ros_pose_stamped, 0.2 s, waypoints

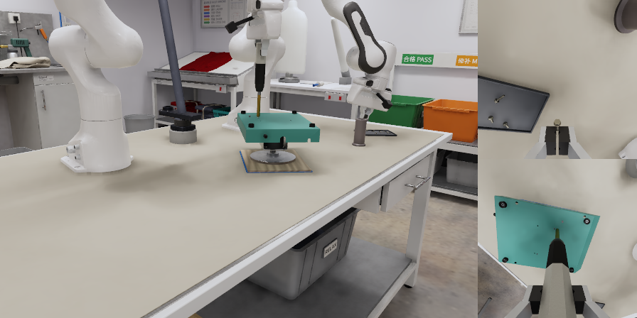R 339 11 328, 0 1 -100, -83 56 0, 28. L 454 553 83, -15 -17 -97, -40 -89 21, 2. Camera 1067 -963 345, -61 74 -28, 77 64 2
right_pose: {position: {x: 0.3388, y: 0.0109, z: 0.3280}, orientation: {x: -0.470, y: 0.882, z: 0.002, w: 0.002}}
right_gripper: {position: 0.0279}
left_pose: {position: {x: 0.4536, y: 0.5534, z: 0.0832}, orientation: {x: 0.971, y: -0.210, z: -0.057, w: 0.097}}
left_gripper: {position: 0.0023}

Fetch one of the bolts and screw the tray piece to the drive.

right_pose: {position: {x: 0.3385, y: 0.0098, z: 0.3235}, orientation: {x: -0.470, y: 0.883, z: 0.000, w: 0.002}}
right_gripper: {position: 0.0001}
left_pose: {position: {x: 0.4586, y: 0.5227, z: 0.0989}, orientation: {x: 0.949, y: -0.271, z: -0.062, w: 0.149}}
left_gripper: {position: 0.0044}
